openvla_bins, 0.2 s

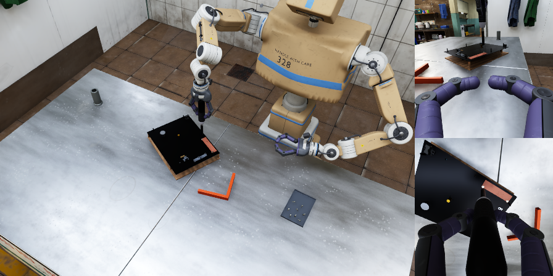R -25 -102 1504, 1 68 73, 87 36 -34, 22, tips 0 -19 145, 0 19 146. L 294 22 1531, -97 -16 18, 24 -73 64, 10, tips 0 14 130, 0 -13 131. Base. Camera 1270, 0 -66 -75

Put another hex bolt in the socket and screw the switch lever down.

129 128 128 128 128 128 14 128 128 128 128 128 128 129 128 128 128 128 128 21 128 128 128 128 128 128 129 127 120
